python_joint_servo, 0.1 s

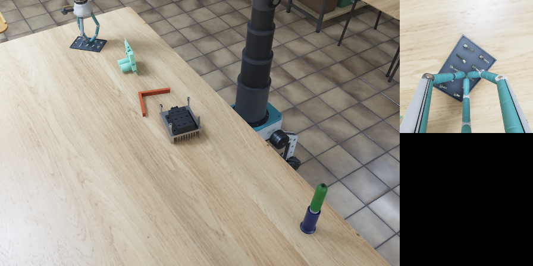R joints 48 39 -52 48 60 -75 132, 613 -507 13, 0 0 -100, -64 -77 0, 6, tips 0 -11 198, 8 5 198, -8 4 198. Torso joints 484. Base. Camera 1089 1191 1141, -38 -58 -72, -84 54 1
arm.servo_j([0.835, 0.673, -0.905, 0.833, 1.052, -1.305, 2.307])
arm.gripper.move(0.006)
arm.move_thumb(0.000, -0.011, 0.198)
arm.move_index(0.008, 0.005, 0.198)
arm.move_middle(-0.008, 0.004, 0.198)
torso.move(0.484)
base.move(0.000, 0.000, 0.000)

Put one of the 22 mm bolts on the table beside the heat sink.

arm.servo_j([0.832, 0.679, -0.903, 0.845, 1.053, -1.312, 2.311])
arm.gripper.move(0.000)
arm.move_thumb(0.000, -0.008, 0.197)
arm.move_index(0.005, 0.003, 0.197)
arm.move_middle(-0.006, 0.002, 0.197)
